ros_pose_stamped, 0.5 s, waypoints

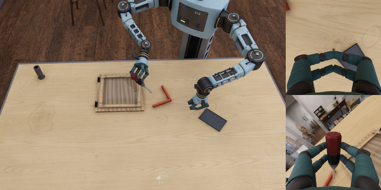R 611 -65 955, 89 35 -28, 14 -82 -56, 25, tips 18 -20 131, 19 21 130, -19 22 130, -19 -20 130. L 503 297 824, 0 0 -100, -72 69 0, 0, tips 19 5 108, 19 -4 108, -19 -6 108, -19 5 108. Base. Camera 1314 446 1995, -49 -33 -81, -57 82 1
right_pose: {position: {x: 0.6114, y: -0.0651, z: 0.9554}, orientation: {x: -0.795, y: 0.098, z: -0.525, w: 0.287}}
right_gripper: {position: 0.0253}
right_thumb: {thumb_x: 0.0185, thumb_y: -0.0201, thumb_z: 0.1308}
right_index: {index_x: 0.0186, index_y: 0.0215, index_z: 0.1304}
right_middle: {middle_x: -0.0186, middle_y: 0.0215, middle_z: 0.1303}
right_ring: {ring_x: -0.0186, ring_y: -0.0201, ring_z: 0.1304}
left_pose: {position: {x: 0.5030, y: 0.2967, z: 0.8237}, orientation: {x: -0.391, y: 0.921, z: 0.000, w: 0.001}}
left_gripper: {position: 0.0000}
left_thumb: {thumb_x: 0.0185, thumb_y: 0.0049, thumb_z: 0.1082}
left_index: {index_x: 0.0186, index_y: -0.0037, index_z: 0.1077}
left_middle: {middle_x: -0.0186, middle_y: -0.0055, middle_z: 0.1082}
left_ring: {ring_x: -0.0186, ring_y: 0.0053, ring_z: 0.1082}
base: {forward: 0.0000, left: 0.0000, turn_left: 0.000}

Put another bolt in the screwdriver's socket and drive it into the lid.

right_pose: {position: {x: 0.5780, y: -0.0983, z: 0.9137}, orientation: {x: -0.765, y: 0.348, z: -0.382, w: 0.385}}
right_gripper: {position: 0.0103}
right_thumb: {thumb_x: 0.0185, thumb_y: 0.0053, thumb_z: 0.1197}
right_index: {index_x: 0.0176, index_y: -0.0179, index_z: 0.1072}
right_middle: {middle_x: -0.0196, middle_y: -0.0176, middle_z: 0.1073}
right_ring: {ring_x: -0.0196, ring_y: 0.0166, ring_z: 0.1096}
left_pose: {position: {x: 0.5017, y: 0.1940, z: 0.8387}, orientation: {x: -0.629, y: 0.777, z: 0.001, w: 0.001}}
left_thumb: {thumb_x: 0.0185, thumb_y: 0.0003, thumb_z: 0.1037}
left_index: {index_x: 0.0186, index_y: 0.0013, index_z: 0.1047}
left_middle: {middle_x: -0.0186, middle_y: 0.0024, middle_z: 0.1022}
left_ring: {ring_x: -0.0186, ring_y: -0.0024, ring_z: 0.1022}
base: {forward: -0.0001, left: 0.0002, turn_left: 0.000}
